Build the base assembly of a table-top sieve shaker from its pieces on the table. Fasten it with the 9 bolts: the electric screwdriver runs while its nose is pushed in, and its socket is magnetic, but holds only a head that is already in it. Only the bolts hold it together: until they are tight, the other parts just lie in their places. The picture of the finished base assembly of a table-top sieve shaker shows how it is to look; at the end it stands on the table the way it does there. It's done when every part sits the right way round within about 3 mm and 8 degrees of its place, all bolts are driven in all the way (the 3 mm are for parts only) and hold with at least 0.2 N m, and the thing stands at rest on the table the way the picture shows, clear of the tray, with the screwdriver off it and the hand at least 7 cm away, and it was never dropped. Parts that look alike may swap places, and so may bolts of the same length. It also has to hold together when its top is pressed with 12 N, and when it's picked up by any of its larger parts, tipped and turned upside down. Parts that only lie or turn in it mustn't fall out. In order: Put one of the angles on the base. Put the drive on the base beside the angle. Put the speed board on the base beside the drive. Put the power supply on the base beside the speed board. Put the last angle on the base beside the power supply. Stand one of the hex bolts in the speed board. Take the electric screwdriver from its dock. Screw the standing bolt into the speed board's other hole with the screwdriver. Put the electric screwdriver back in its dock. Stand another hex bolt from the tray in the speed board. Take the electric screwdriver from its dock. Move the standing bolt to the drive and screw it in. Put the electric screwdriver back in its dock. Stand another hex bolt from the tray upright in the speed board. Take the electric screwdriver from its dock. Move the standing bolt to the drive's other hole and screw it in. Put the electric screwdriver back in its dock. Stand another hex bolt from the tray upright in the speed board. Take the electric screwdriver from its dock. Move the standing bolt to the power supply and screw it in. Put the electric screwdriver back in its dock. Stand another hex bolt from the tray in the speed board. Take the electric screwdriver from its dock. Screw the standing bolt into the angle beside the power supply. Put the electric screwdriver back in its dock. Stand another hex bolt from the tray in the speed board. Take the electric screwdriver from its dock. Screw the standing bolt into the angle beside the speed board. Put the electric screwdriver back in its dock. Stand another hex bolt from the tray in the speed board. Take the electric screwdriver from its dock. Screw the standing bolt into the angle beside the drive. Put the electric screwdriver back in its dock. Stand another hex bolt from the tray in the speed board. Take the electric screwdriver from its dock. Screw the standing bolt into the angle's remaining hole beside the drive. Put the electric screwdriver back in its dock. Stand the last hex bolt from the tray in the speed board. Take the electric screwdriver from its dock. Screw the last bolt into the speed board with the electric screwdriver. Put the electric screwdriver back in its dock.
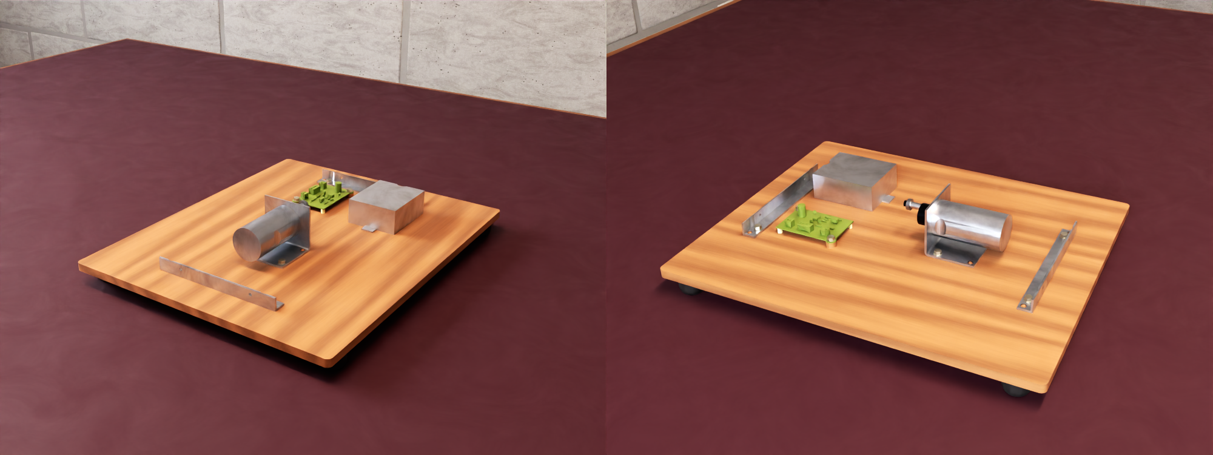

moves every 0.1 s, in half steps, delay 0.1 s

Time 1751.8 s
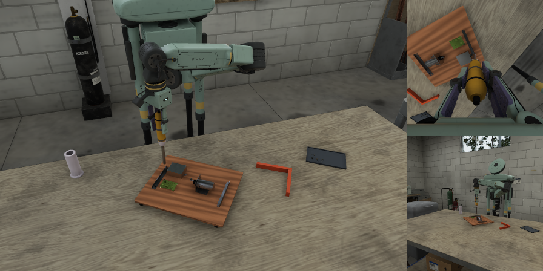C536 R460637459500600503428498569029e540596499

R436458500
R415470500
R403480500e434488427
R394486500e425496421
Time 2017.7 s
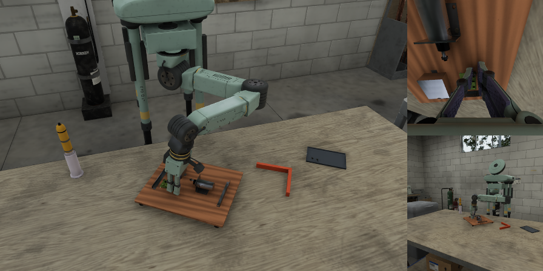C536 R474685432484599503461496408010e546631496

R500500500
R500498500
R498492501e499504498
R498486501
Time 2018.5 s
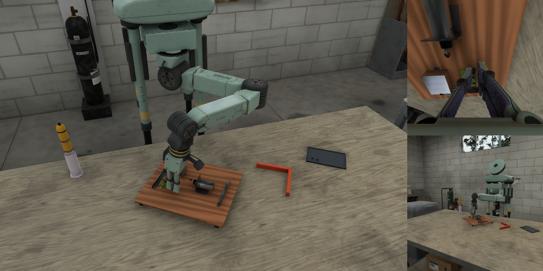C536 R474681432484599503461496408011e546630496

R500498500
hold
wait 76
R500498500
R500494500
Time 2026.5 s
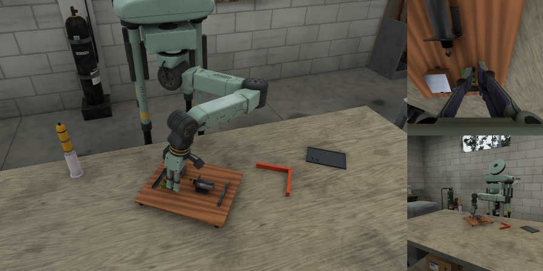C536 R475681432484599503461496408011e546630496

R497486502500502500500
R492478502499506498500
R479470507499516498500
R463466516499526498500
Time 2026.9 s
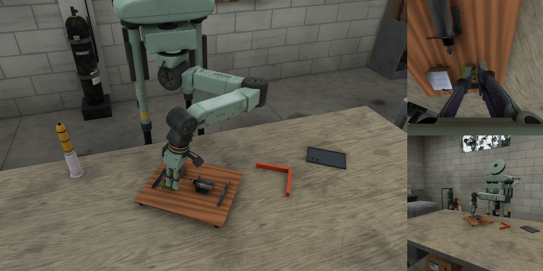C536 R473677432485599503457496410011e545627494

R444464527501536497540
R426466535500546496540
R414470539498552497540
R408472541498554497534
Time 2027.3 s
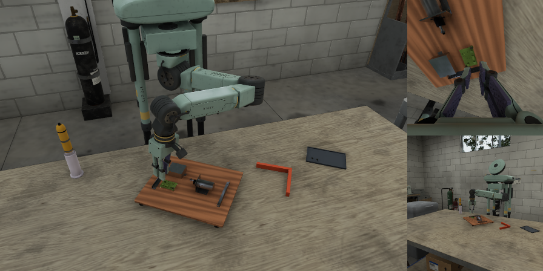C536 R460670439488599506432497427027e538622486

R410474540498554497500
R407476543498556497500e439486441
R406476544496556498500
R407478539496554498500
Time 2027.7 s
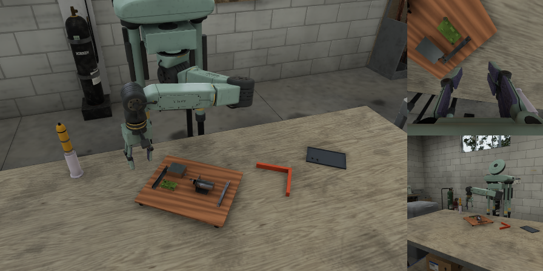C536 R437663450495600507406498465056e525618474

R408478536496554498500
R406478537496554500500
R407476539496554500500
R406476542496554500500e412458470
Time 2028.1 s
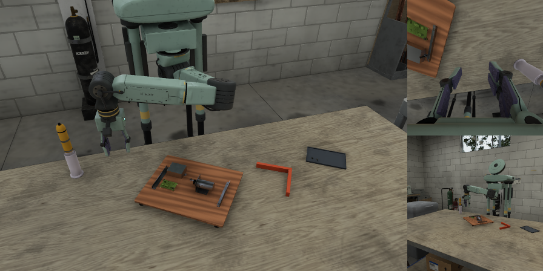C536 R420659457499600506400499501056e506614463

R405474540496554500500
R404470541496554500500
R409472538497552502500
R420480534497546502500
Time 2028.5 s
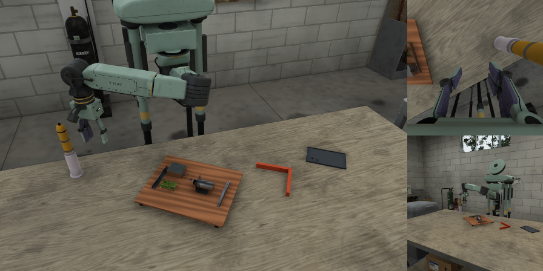C536 R399653466501600502409500541056e485606458

R442488524497534502500
R460494518498524504500
R480496509499512503500
R493498504
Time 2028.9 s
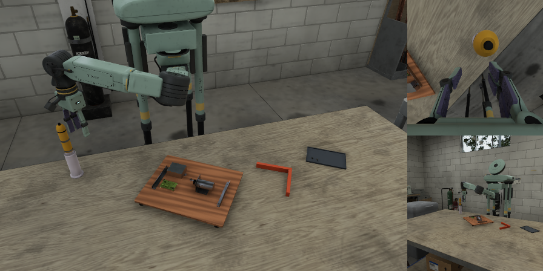C536 R388650472500600500421500562056e475606458

hold
hold
hold
hold
hold
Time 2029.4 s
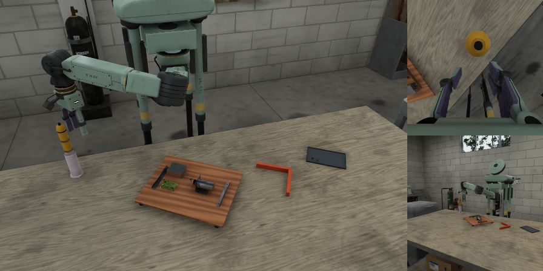C536 R387650472500600500421500562056e475606458

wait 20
R499500498
R493502492
R487506485
R480508477
R476508470
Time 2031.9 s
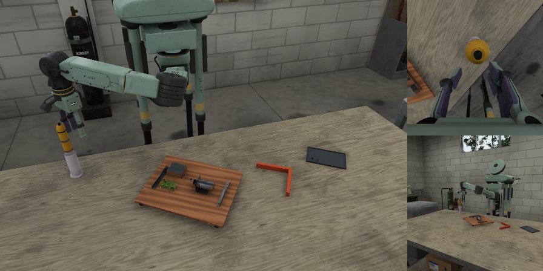C536 R384652468500600500421500562056e473606457

R473508465
R474508466
R481506474
R487504485
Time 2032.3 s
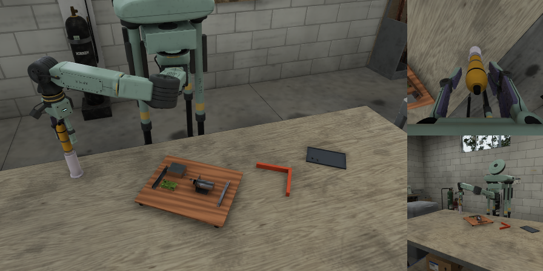C536 R379653462500600501421500562056e468607457

R492502493
R495500496
hold
hold
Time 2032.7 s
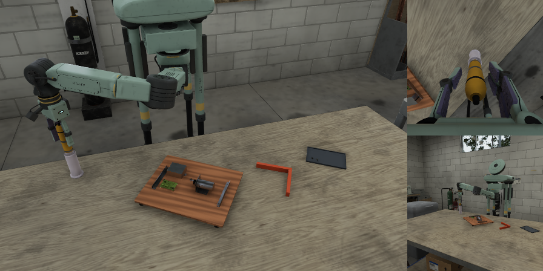C536 R378653461500600500421500562056e467607457

R499500503500500500460
R498500501500500500460
R500500500500500500460
R500500500500500500460
R500500500500500500460
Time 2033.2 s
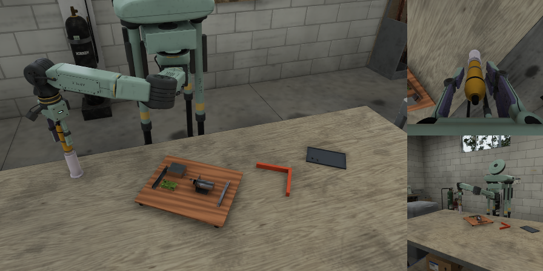C536 R378653461500600500421500561032e467607457

hold
hold
hold
hold
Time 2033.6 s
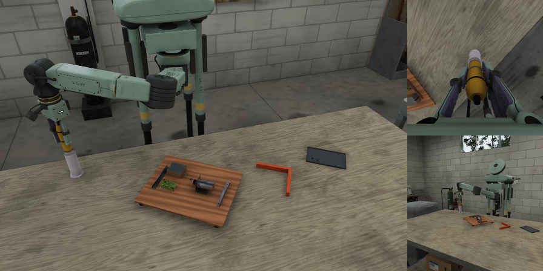C536 R378653461500600500421500561029e467607457

hold
hold
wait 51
R500494500
R502484499
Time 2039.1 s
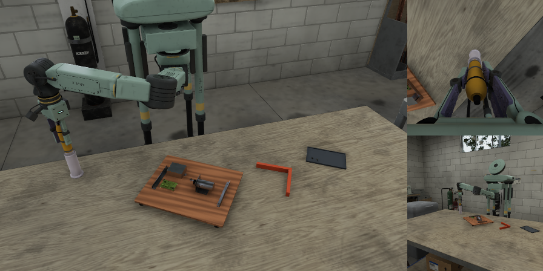C536 R378653461500600500421500561029e467607457

R502466499
R500450500
R499436498
R499424498
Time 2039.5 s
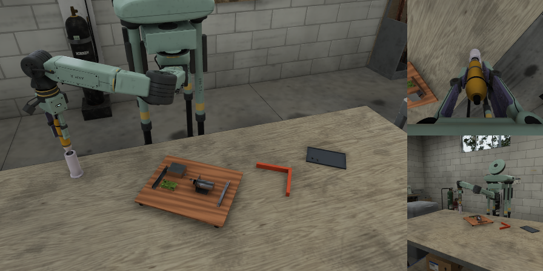C536 R378643460500600500421500562029e466602458

R502422499
R503424498
R516434496
R533450493500496500500
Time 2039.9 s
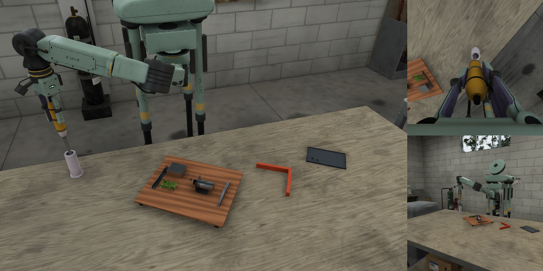C536 R379627460500600500421500562029e465595461

R557470486498494501500e549496502
R578490483500492500500
R591504478502492499500
R597510477502490499500
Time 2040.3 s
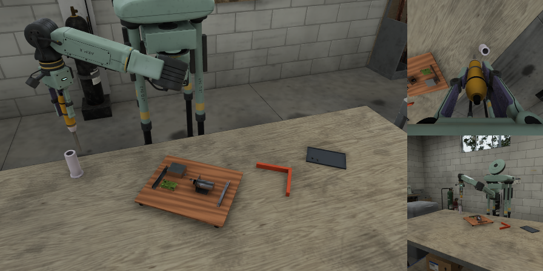C536 R395624456499600500418500557029e479595462

R604512476500490500500
R605512475500490500500e600504526
R607512474501490497500e598494539
R605512475501490497500
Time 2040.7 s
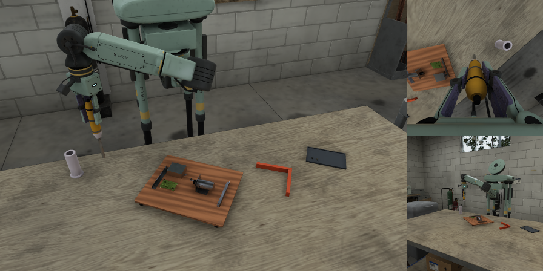C536 R421628450500600500413500550029e502597467

R601510475502490499500
R600510473502490499500e577502546
R600512473499490498500e575492556
R598512474499490498500
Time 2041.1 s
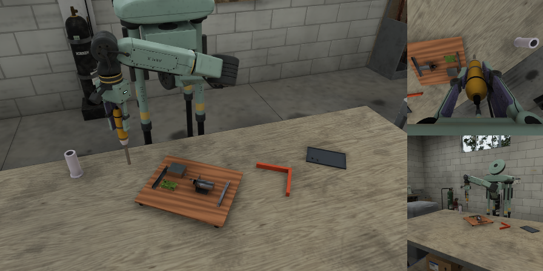C536 R440630444499600500410499544029e519598477

R600514473500490500500e563510547
R598512474500490500500e556492558
R593516477499492498500
R587524478499492498500
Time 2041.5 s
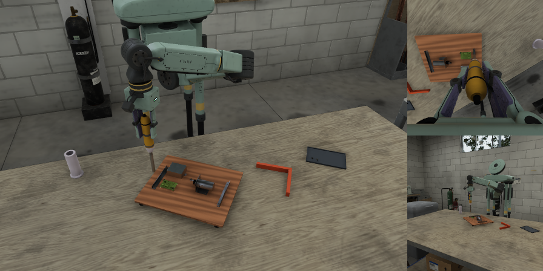C536 R461633438500600500407500537029e532599488

R570534481502494499500
R553540488502496499500
R530534497
R513526499
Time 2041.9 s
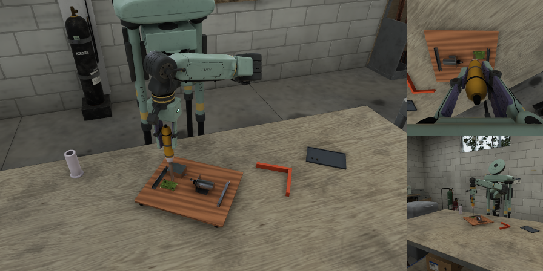C536 R473642436500600501406500534029e539605492

R504514500
R500504500
hold
hold
hold
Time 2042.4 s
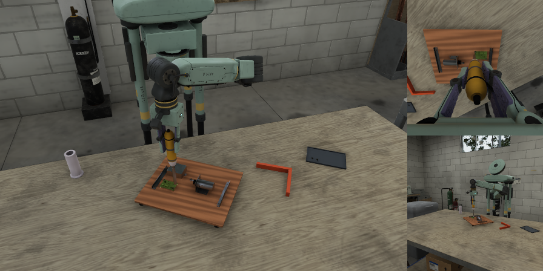C536 R474644435500600501406500534029e539606493

R500498500
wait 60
R498500497499500503500e500492504
R497502490501500506500e500488504
R498502488e498486504
R498504488e494484501
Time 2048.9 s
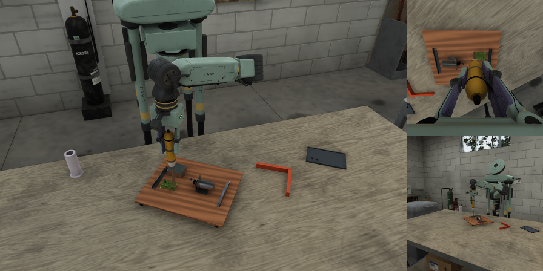C536 R473644434497600501406497534029e539604493

R499504494
R499502498
R500502500
R500502500
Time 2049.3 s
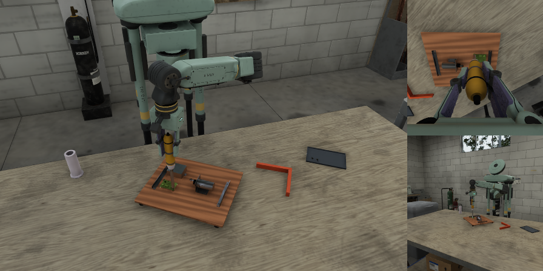C536 R473645433497600501406497534029e538603493

hold
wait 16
R500500500
R500502500
hold
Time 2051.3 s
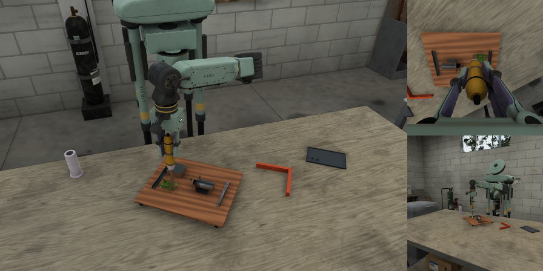C536 R473646433497600501406497534029e538603493

R500500500
hold
hold
hold
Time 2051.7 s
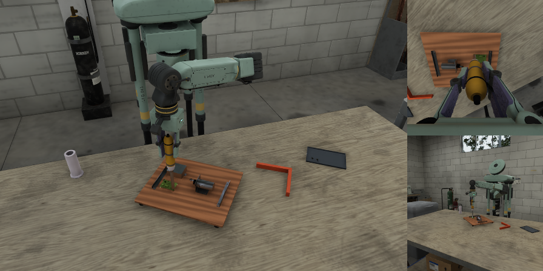C536 R473646433497600501406497534029e538603493

R499498498
hold
R499500498
hold
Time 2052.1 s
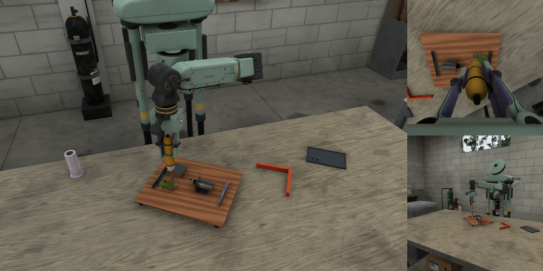C536 R473646432497600501406497534029e538603493

hold
R498500501
hold
hold
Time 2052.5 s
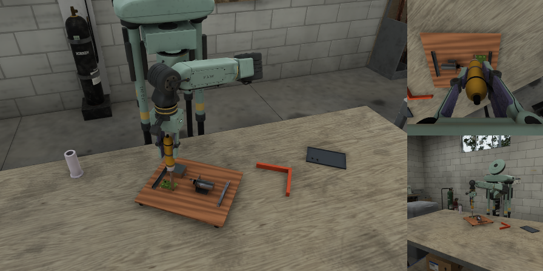C536 R473647432498600501406497534029e538603493

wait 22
R500498500
R500494500
R500490500
R500482500
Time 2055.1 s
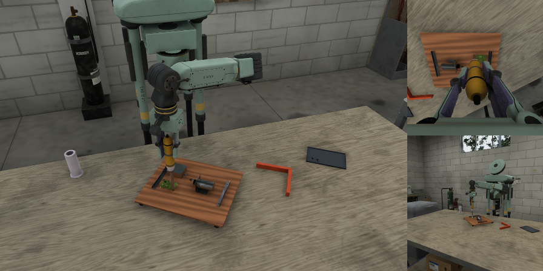C536 R473646432498600501406497534029e538603493

R503472498498500501500
R511462496
R524456489
R539460483
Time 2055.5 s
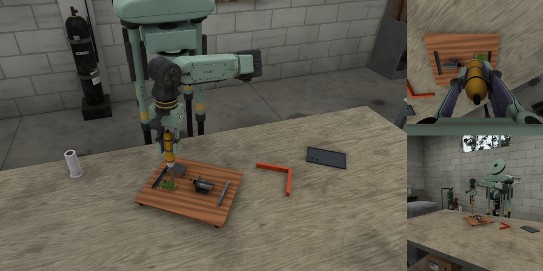C536 R475639431497600501406497534029e538600494

R556468473
R572480464
R584490457
R589494459
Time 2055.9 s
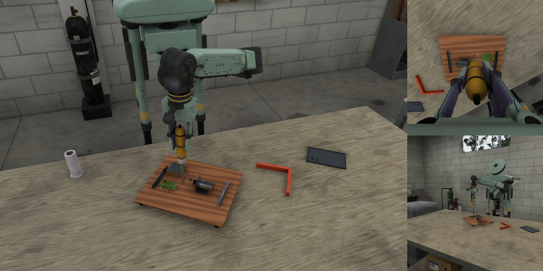C536 R487634425497600501406496534029e539600495

R588502461
R581518465
R562534472
R542540481
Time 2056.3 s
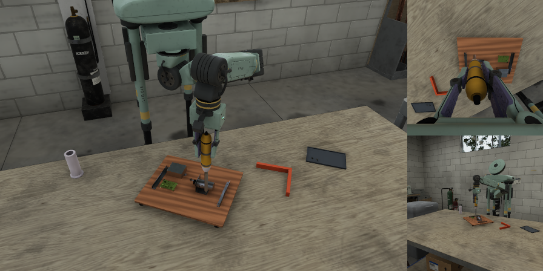C536 R507638416496600501406496534029e540604495

R525536491
R511528499
R503516501
R500506500
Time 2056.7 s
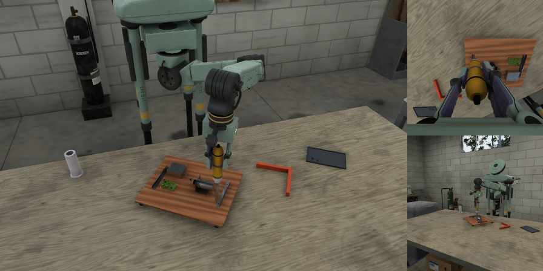C536 R510644415497600501406497534029e542607496

R500500500
hold
hold
hold
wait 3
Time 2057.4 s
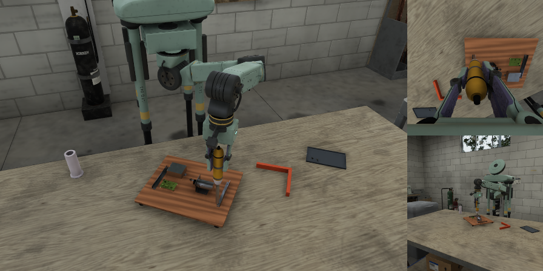C536 R510644414497600501406497534029e542607496

hold
hold
hold
hold
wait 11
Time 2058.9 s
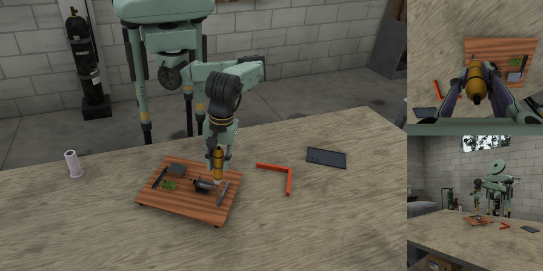C536 R510644414497600501406497534029e542607496

hold
hold
hold
hold
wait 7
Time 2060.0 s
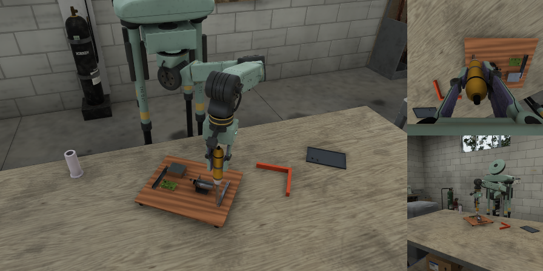C536 R510644414497600501406497534029e542607496

hold
hold
hold
hold
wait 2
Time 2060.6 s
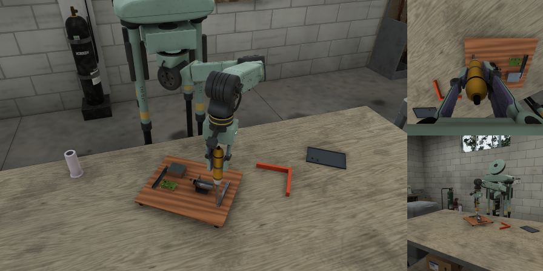C536 R510644414497600501406497534029e542607496

hold
hold
hold
hold
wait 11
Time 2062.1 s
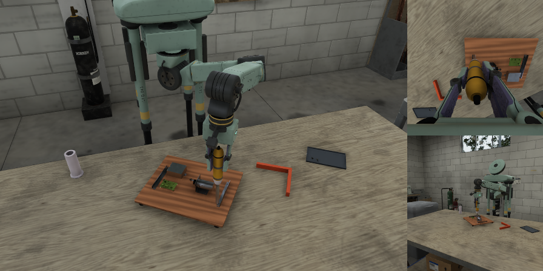C536 R510644414497600501406497534029e542607496

hold
hold
hold
hold
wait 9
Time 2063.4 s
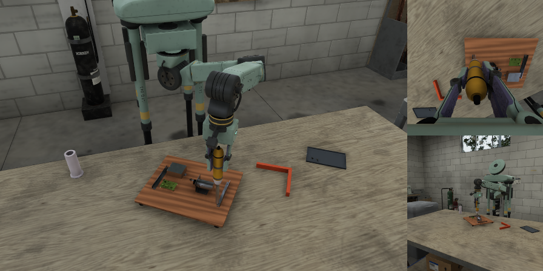C536 R510644414497600501406497534029e542607496

hold
hold
hold
hold
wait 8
